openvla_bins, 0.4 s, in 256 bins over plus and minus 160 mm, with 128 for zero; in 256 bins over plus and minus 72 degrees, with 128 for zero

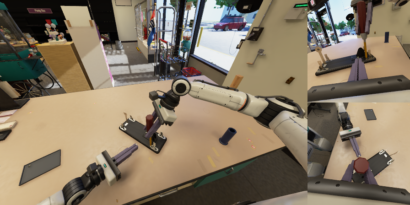R -28 135 479, -48 76 45, -27 -61 74, 30. L -97 231 528, 69 -30 66, 71 44 -54, 2. Base. Head -14 40. Camera 572, 0 -77 -64

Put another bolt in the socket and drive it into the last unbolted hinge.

119 101 103 128 128 128 0 128 128 128 128 128 128 0 128 128 128 128 128
